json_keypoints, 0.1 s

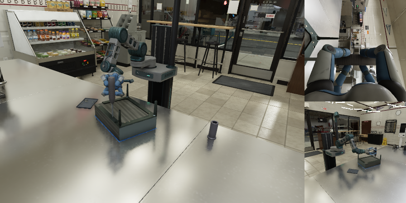R 769 292 999, 77 64 2, 44 -55 72, 45, tips 0 -32 155, 31 0 154, 0 31 154, -31 0 154. Base. Camera 1423 970 1358, -76 -50 -41, -57 82 5
{"arm": {"points": [676.2, 215.8, 996.7, 754.7, 309.8, 975.6, 782.8, 274.6, 1021.7], "thumb": [0.0, -32.5, 154.7], "index": [31.0, 0.0, 154.3], "middle": [0.0, 31.0, 154.4], "ring": [-30.7, 0.0, 154.1]}, "base": [0.0, 0.0, 0.000]}

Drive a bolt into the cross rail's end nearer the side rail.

{"arm": {"points": [676.1, 215.7, 993.2, 757.7, 305.6, 976.2, 779.6, 278.6, 1011.8], "thumb": [1.0, -22.5, 150.9], "index": [1.0, 10.0, 138.2], "middle": [10.0, 2.0, 139.3], "ring": [-11.9, 11.0, 145.2]}}
